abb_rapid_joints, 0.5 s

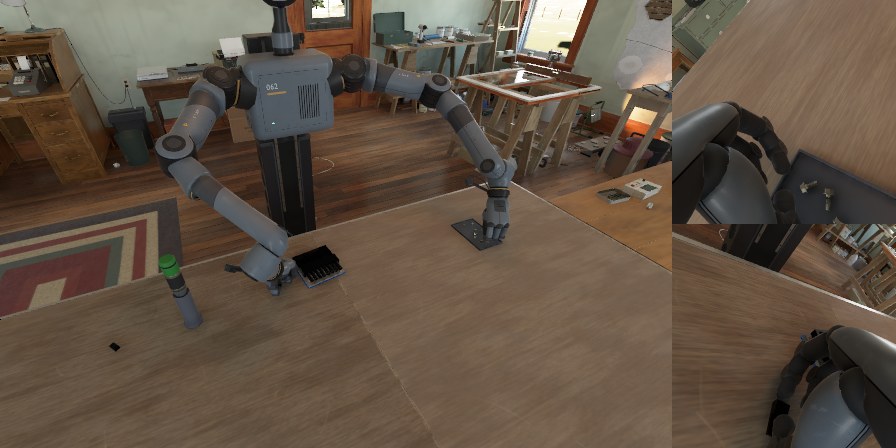R joints 59 46 -77 72 115 -80 -114, 512 -196 2, 0 0 -100, -79 62 0, 5, tips 17 31 108, 25 61 109, 6 44 75, -13 41 67. L joints 43 73 -67 68 123 -33 -49, 594 480 24, 0 -1 -100, -87 49 0, 5, tips 17 -31 108, 25 -61 109, 6 -44 75, -13 -40 67. Torso joints 665. Base. Camera 1181 -288 722, -74 30 -60, 38 92 -2
T_ROB_R: MoveAbsJ [59.0,46.3,-77.4,71.7,115.3,-79.9,-114.4], vmax, fine, tool0;
T_ROB_R: g_MoveTo 5.3;
T_ROB_R: Set_thumb [17.0,30.6,107.7];
T_ROB_R: Set_index [25.2,60.8,109.1];
T_ROB_R: Set_middle [5.6,44.1,75.0];
T_ROB_R: Set_ring [-13.1,40.6,67.0];
T_ROB_L: MoveAbsJ [43.3,73.4,-67.3,67.8,122.9,-33.3,-49.3], vmax, fine, tool0;
T_ROB_L: g_MoveTo 4.7;
T_ROB_L: Set_thumb [17.1,-31.4,107.6];
T_ROB_L: Set_index [25.3,-61.3,109.0];
T_ROB_L: Set_middle [5.6,-44.0,74.9];
T_ROB_L: Set_ring [-13.1,-40.4,66.8];
Set_torso [665.2];
Set_base [0.0,0.0,0.0];

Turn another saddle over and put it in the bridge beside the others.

T_ROB_R: MoveAbsJ [58.9,46.1,-77.4,71.5,115.3,-79.9,-114.5], vmax, fine, tool0;
T_ROB_R: g_MoveTo 0.0;
T_ROB_R: Set_thumb [17.0,34.6,107.3];
T_ROB_R: Set_index [24.8,52.9,107.7];
T_ROB_R: Set_middle [5.6,44.1,74.1];
T_ROB_R: Set_ring [-13.2,40.6,66.1];
T_ROB_L: g_MoveTo 4.4;
T_ROB_L: Set_thumb [17.2,-31.5,107.6];
T_ROB_L: Set_index [25.0,-60.8,109.2];
T_ROB_L: Set_middle [5.6,-44.1,75.0];
T_ROB_L: Set_ring [-13.2,-40.4,66.9];
Set_base [0.1,0.0,0.0];
